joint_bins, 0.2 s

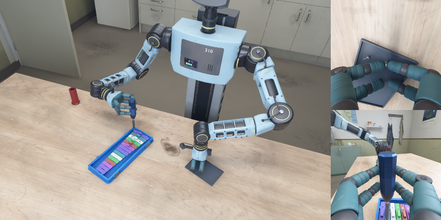R joints -11 27 19 106 117 -90 12, 385 -216 191, 17 99 -3, 99 -17 0, 20, tips 19 -17 128, 19 20 131, -19 20 131, -19 -17 129. L joints 64 39 -92 103 -116 81 -105, 410 140 -3, -1 7 -100, -99 -13 1, 4, tips 19 10 109, 19 -10 109, -19 -10 109, -19 10 109. Torso joints 674. Base. Camera 1144 276 987, -68 -29 -67, -42 91 3

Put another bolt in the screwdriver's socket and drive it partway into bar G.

128 128 128 128 128 128 128 11 128 128 128 128 128 128 128 128 128 128 128 128 128 128 128 128 128 128 128 16 128 128 128 128 127 128 128 128 128 128 128 128 128 128 128 128
